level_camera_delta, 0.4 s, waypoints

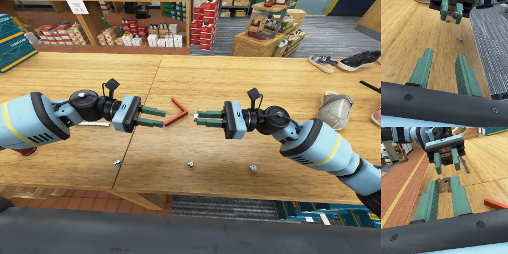R 31 297 259, -100 0 5, 5 0 100, 19. L -94 312 270, 98 22 -5, -5 0 -100, 33. Base. Camera 1234, 0 80 60, 100 0 0

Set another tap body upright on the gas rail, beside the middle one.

R500500500500500500481 L570489487498500477500 B500500500
